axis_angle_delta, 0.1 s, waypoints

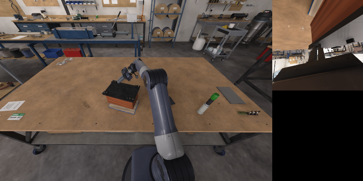R 624 301 199, -22 74 -63, -92 -37 -13, 6. Base. Head 0 45. Camera 23 154 698, 70 0 -71, 0 -100 0

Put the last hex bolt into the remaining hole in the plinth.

position: 0.0 0.0 0.1; rotation: -0.87 -0.49 0.00 0.1; gripper: 0.0
base: 0.0 0.0 0.0
head: 0.1 -0.3
